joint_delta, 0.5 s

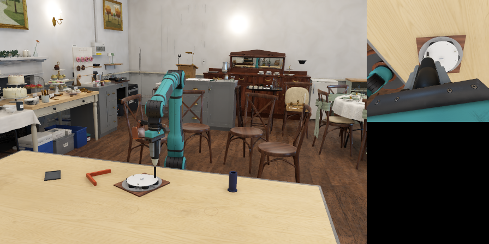R joints 19 -2 106 0 76 111, 600 -190 160, 0 0 -100, 77 -64 0, 38. Base. Camera 2099 -322 671, -96 17 -23, 18 98 2

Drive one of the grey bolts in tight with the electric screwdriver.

R500501505501493500490
